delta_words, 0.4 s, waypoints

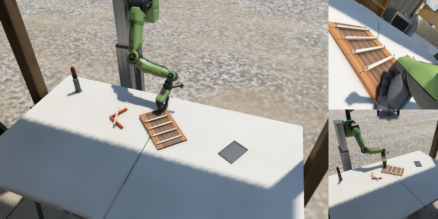R -17 1170 1378, -2 100 -2, -65 -3 -76, 0, tips 18 38 106, 19 53 108, 7 44 68, -10 41 61. Base. Camera 1197, -1 65 76, 100 1 0

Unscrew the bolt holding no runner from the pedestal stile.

R right 1 down 7 tipaway 0t500501499i500497498m500500501r500500501 B500500500
